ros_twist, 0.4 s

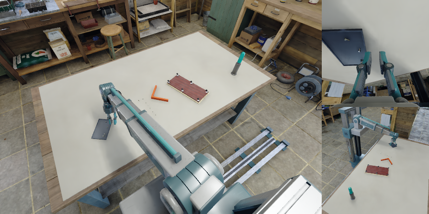R 633 102 51, -29 20 -93, -60 -80 1, 17. Base. Camera 18 130 902, 51 -33 -79, -54 -84 0

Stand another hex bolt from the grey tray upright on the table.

twist: {linear: {x: -0.047, y: 0.117, z: -0.002}, angular: {x: 0.17, y: 0.11, z: -1.13}}
gripper: {position: 0.017}
cmd_vel: {linear: {x: 0.000, y: 0.000}, angular: {z: 0.000}}
